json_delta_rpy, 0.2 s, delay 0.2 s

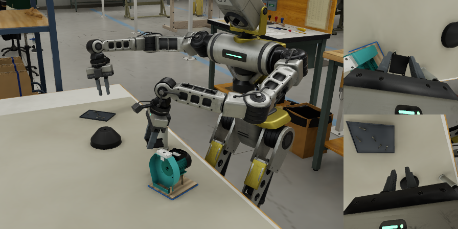R 383 -513 150, -3 20 -98, -71 69 16, 24. L 522 -21 132, 14 -26 -95, -48 -86 17, 46. Base. Camera 1278 920 724, -62 -68 -38, -74 67 1

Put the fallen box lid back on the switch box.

{"right": {"position": {"x": 6.3, "y": 43.1, "z": 14.2}, "rotation": {"roll": 4.7, "pitch": 3.7, "yaw": -6.5}, "grip": 0.30}, "left": {"position": {"x": -18.9, "y": 13.1, "z": 33.0}, "rotation": {"roll": -8.8, "pitch": 3.1, "yaw": 6.5}, "grip": 0.37}}
